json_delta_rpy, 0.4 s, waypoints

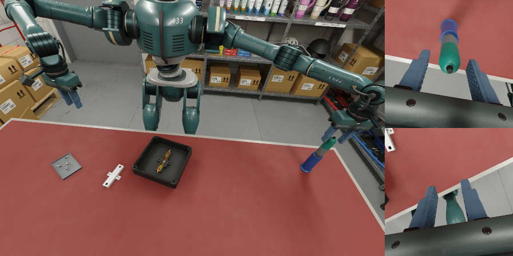R 409 -290 257, 0 0 -100, -28 -96 1, 33. L 424 688 205, -1 0 -100, 0 -100 0, 52. Base. Camera 900 166 677, -70 -2 -71, -7 100 5

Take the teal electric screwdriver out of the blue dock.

{"right": {"position": {"x": -0.1, "y": 0.1, "z": 0.0}}, "left": {"position": {"x": 0.0, "y": -1.7, "z": -53.6}, "grip": 0.46}, "base": {"forward": 0.0, "left": -0.3, "turn_left": 0.0}}
